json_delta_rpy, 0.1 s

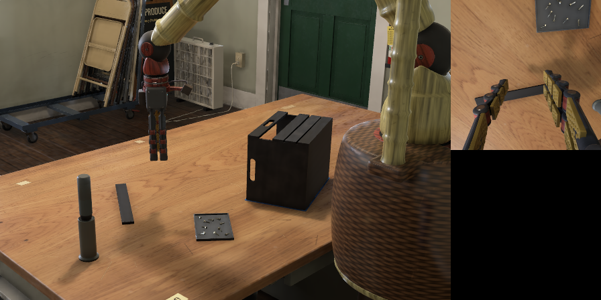R 648 246 185, -1 -2 -100, -75 66 0, 60. Base. Camera -644 1264 778, 67 -66 -34, -70 -72 1

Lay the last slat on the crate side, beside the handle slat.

{"arm": {"position": {"x": 5.5, "y": 6.4, "z": -7.5}, "rotation": {"roll": 0.0, "pitch": -0.1, "yaw": -6.9}, "grip": 0.45}}
